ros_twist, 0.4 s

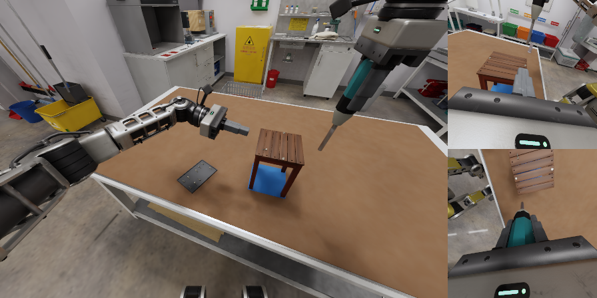R 403 -256 396, 0 0 -100, 96 -28 0, 34. L 477 -63 261, -29 -94 -17, -96 29 0, 0. Base. Head 0 44. Camera 122 0 530, 72 0 -70, 0 -100 0

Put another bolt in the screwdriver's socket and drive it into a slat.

right_twist: {linear: {x: -0.086, y: -0.203, z: 0.001}, angular: {x: 0.00, y: 0.00, z: 0.00}}
right_gripper: {position: 0.001}
left_twist: {linear: {x: 0.000, y: 0.000, z: 0.000}, angular: {x: 0.00, y: 0.00, z: 0.00}}
left_gripper: {position: 0.000}
cmd_vel: {linear: {x: 0.000, y: 0.000}, angular: {z: 0.000}}
head: {pan: 0.00, tilt: 0.00}
